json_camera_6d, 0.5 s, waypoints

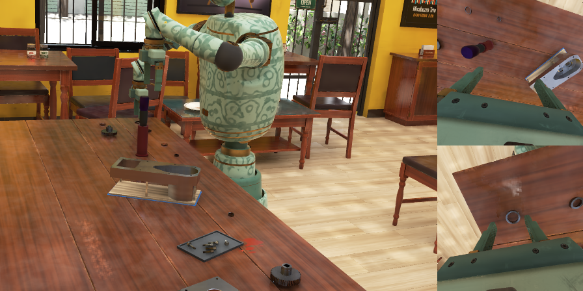R -359 -141 2549, -9 95 29, 41 30 -86, 60. L -225 -209 1925, -8 95 29, 41 30 -86, 110. Base. Camera 1423, 8 -95 -29
{"right": {"position": [-0.359, -0.141, 2.549], "rotation": [0.909, -0.041, 0.414, 0.407, 0.296, -0.864], "gripper": 0.060}, "left": {"position": [-0.225, -0.209, 1.925], "rotation": [0.909, -0.048, 0.414, 0.409, 0.296, -0.863], "gripper": 0.110}, "base": [0.000, 0.000, 0.000]}

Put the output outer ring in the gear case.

{"right": {"position": [-0.358, -0.129, 2.548], "rotation": [0.910, -0.040, 0.412, 0.405, 0.295, -0.865], "gripper": 0.046}, "left": {"position": [-0.225, -0.209, 1.925], "rotation": [0.909, -0.047, 0.414, 0.409, 0.296, -0.863], "gripper": 0.110}, "base": [0.000, 0.000, 0.000]}
